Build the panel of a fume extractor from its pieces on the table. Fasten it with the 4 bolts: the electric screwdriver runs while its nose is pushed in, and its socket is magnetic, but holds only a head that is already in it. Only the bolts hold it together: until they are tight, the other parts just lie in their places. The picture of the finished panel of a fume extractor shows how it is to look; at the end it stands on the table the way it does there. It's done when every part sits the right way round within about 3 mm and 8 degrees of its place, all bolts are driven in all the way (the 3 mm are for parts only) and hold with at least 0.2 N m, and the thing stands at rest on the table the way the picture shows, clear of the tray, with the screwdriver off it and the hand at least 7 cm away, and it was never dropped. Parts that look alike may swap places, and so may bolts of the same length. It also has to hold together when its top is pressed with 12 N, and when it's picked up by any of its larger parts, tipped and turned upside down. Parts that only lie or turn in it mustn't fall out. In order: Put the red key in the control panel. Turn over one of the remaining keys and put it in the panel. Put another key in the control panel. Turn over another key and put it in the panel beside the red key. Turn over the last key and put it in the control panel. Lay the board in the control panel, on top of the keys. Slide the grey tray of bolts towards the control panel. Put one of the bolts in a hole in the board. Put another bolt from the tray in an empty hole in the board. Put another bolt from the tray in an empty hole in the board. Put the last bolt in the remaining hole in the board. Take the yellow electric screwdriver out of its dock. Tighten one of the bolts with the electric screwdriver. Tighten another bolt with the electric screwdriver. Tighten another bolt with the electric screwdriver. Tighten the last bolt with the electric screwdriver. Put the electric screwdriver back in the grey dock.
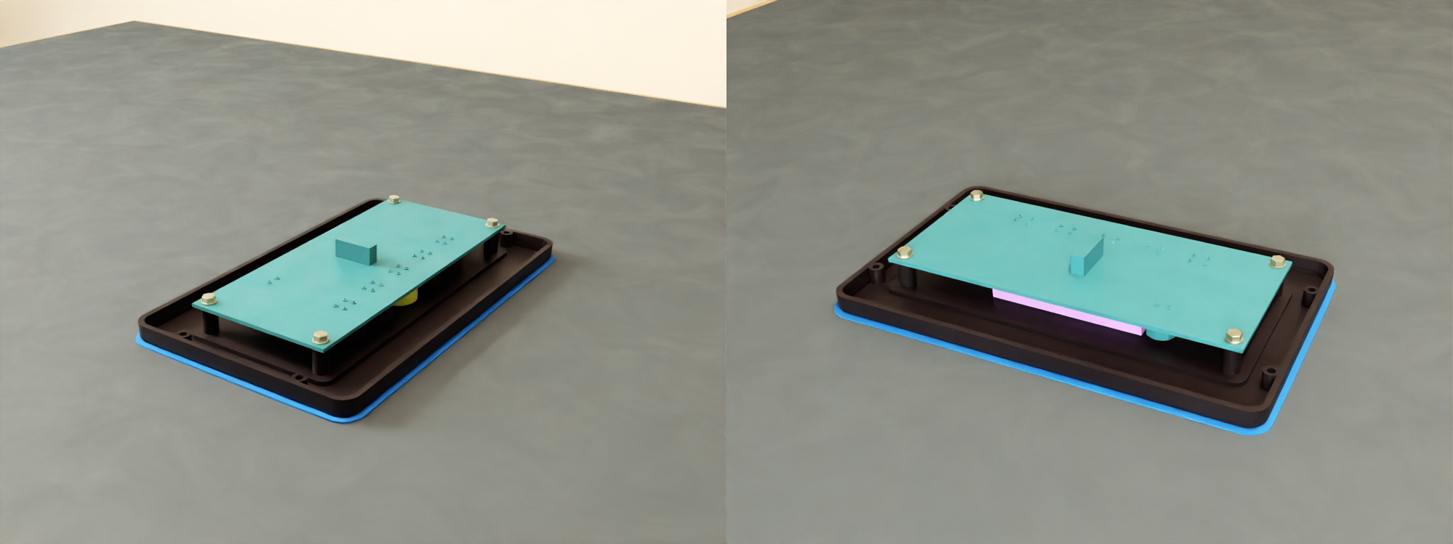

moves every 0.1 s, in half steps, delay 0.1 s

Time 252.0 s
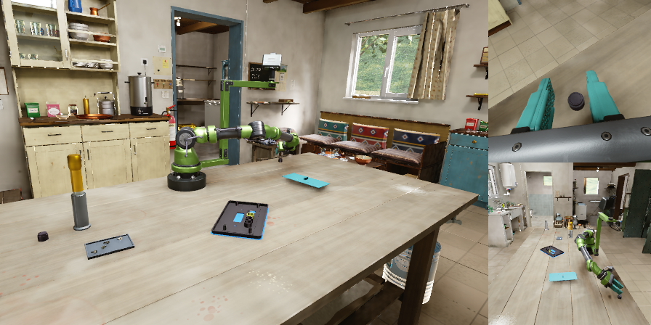C515 R560593680485551585598500517042e517545575

R500504500
hold
hold
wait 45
R500504500
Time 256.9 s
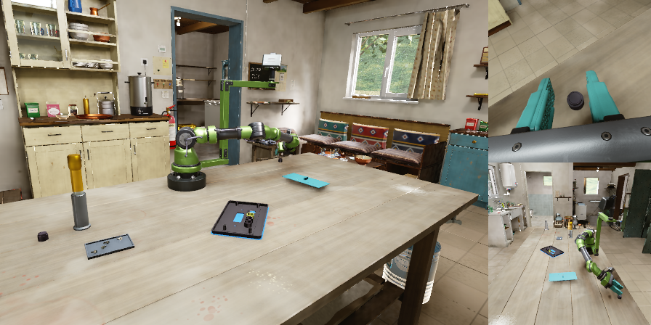C515 R560593680485550585598500518042e517546575

R502512500
R502526500
R502536500e500532502
R500538500
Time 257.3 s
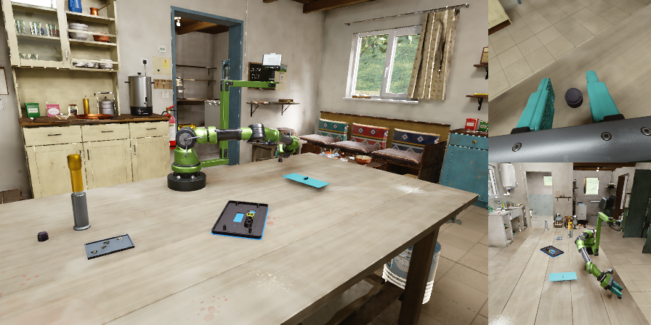C515 R560597680485551585598500518042e517548576

R500530500
R498520500
R500512498
hold
